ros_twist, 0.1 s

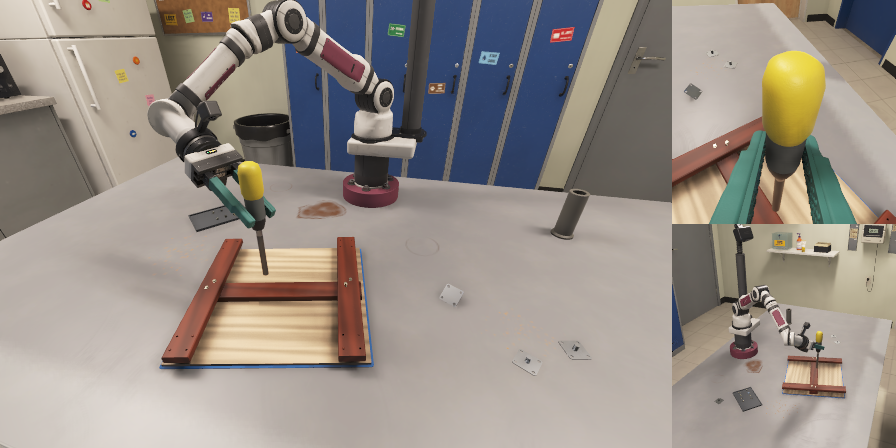R 496 -86 193, 34 80 -50, 92 -39 0, 29. Camera 867 158 434, -81 -26 -52, -29 96 -2

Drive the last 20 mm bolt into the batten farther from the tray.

twist: {linear: {x: -0.078, y: 0.208, z: 0.030}, angular: {x: 0.01, y: 0.00, z: 0.60}}
gripper: {position: 0.000}
